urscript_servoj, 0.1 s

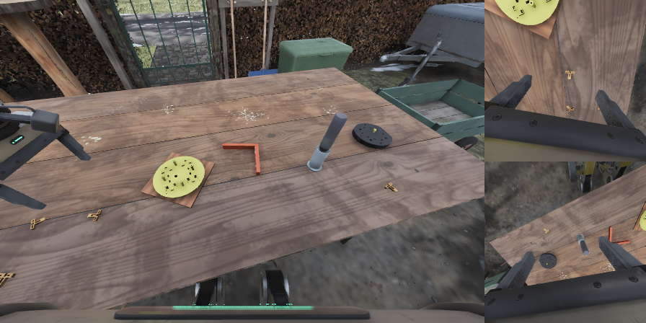R joints 6 137 27 95 -36 109 -158, 292 -318 453, 1 0 -100, -4 100 0, 110. L joints 91 91 -81 126 -84 98 -62, 308 376 162, 0 0 -100, -99 11 0, 110. Torso joints 332. Base. Head 0 50. Camera 117 0 440, 64 0 -77, 0 -100 0
servoj([0.1031, 2.3913, 0.4783, 1.6607, -0.6349, 1.9088, -2.7524]) # right
rq_move(0) # right
servoj([1.5847, 1.5963, -1.4130, 2.1914, -1.4724, 1.7104, -1.0788]) # left
rq_move(0) # left
set_torso([0.332])
set_base([0.000, 0.000, 0.0000])
set_head([-0.0002, 0.8738])

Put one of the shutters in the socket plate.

servoj([0.1233, 2.3800, 0.4671, 1.6707, -0.6382, 1.9173, -2.7374]) # right
servoj([1.5828, 1.5748, -1.4111, 2.1862, -1.4729, 1.7100, -1.0703]) # left
set_base([0.012, 0.001, 0.1019])
set_head([-0.0005, 0.8724])
